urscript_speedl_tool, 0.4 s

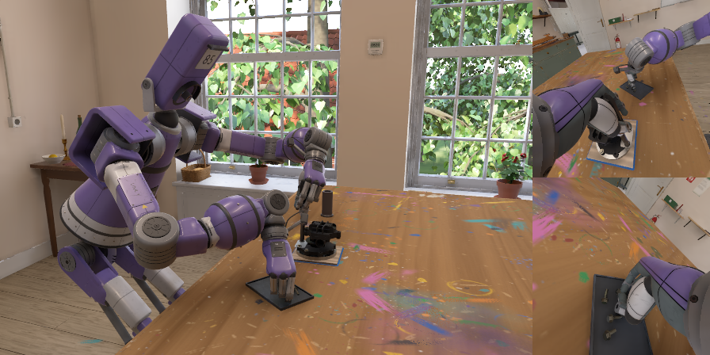R 39 497 896, 1 100 0, 12 0 -99, 0, tips 18 40 105, 19 54 107, 6 45 63, -10 43 56. L 94 354 1181, -36 93 -12, -18 5 98, 14, tips 19 -33 125, 23 -61 125, 7 -63 126, -10 -41 64. Base. Camera 1256, 0 22 97, 100 1 0

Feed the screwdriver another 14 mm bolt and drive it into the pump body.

speedl(in_tool([0.000, 0.000, 0.000, 0.00, 0.00, 0.00]), a=5) # right
rq_move(255) # right
set_thumb([0.000, 0.000, 0.000]) # right
set_index([0.000, 0.000, 0.000]) # right
set_middle([0.000, 0.000, 0.000]) # right
set_ring([0.000, 0.000, 0.000]) # right
speedl(in_tool([0.005, 0.000, -0.002, 0.00, 0.00, 0.00]), a=5) # left
rq_move(224) # left
set_thumb([0.000, 0.000, 0.000]) # left
set_index([0.000, 0.000, 0.000]) # left
set_middle([0.000, 0.000, 0.000]) # left
set_ring([0.000, 0.000, 0.000]) # left
set_base([0.000, 0.000, 0.000])
